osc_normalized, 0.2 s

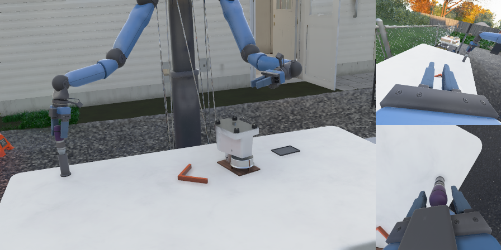R 429 -716 956, 14 -17 -98, -82 -57 -1, 64. L 649 123 1129, 29 -95 -15, -96 -29 0, 23. Base. Camera 2126 -549 1480, -92 23 -31, 26 96 -6

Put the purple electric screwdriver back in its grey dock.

[-0.024, 0.026, 0.177, 0.000, 0.000, 0.000, -0.36, 0.000, 0.000, 0.000, 0.000, 0.000, 0.000, 0.52, 0.000, 0.000, 0.000]
